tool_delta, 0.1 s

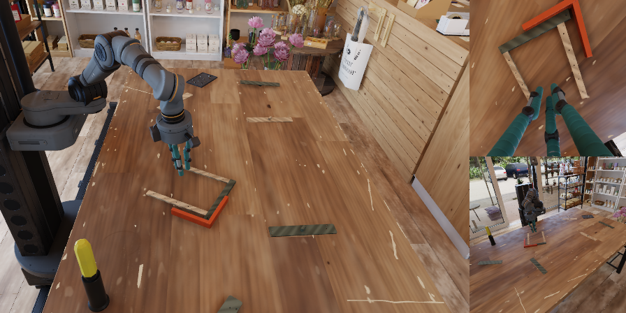R -123 718 885, 8 99 10, -6 11 -99, 21. Base. Camera 802, 4 60 80, 100 -6 0

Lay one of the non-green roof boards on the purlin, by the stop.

R527458506508508474500 B500500500
